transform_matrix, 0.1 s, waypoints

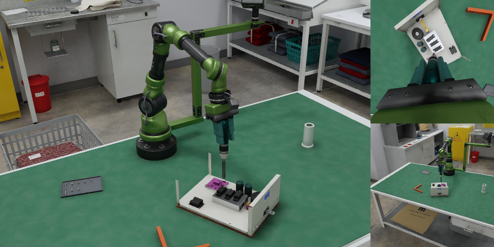R 426 66 242, 18 2 -98, 11 -99 0, 31. Camera 1417 -569 905, -79 40 -46, 47 88 -4
matrix: 0.978 0.109 0.177 0.426 0.106 -0.994 0.022 0.066 0.179 -0.002 -0.984 0.242; gripper: 0.031

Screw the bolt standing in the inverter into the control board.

matrix: 0.977 0.115 0.180 0.425 0.113 -0.993 0.021 0.066 0.182 -0.001 -0.983 0.243; gripper: 0.000
